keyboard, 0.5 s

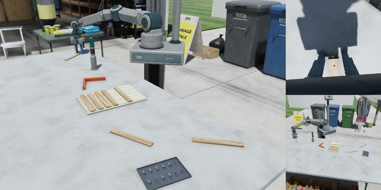R -527 541 1890, 0 100 0, 94 0 -34, 36. Base. Camera 556, 0 44 90, 100 0 0

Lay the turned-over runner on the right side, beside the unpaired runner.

> a20 r19 s55 z3
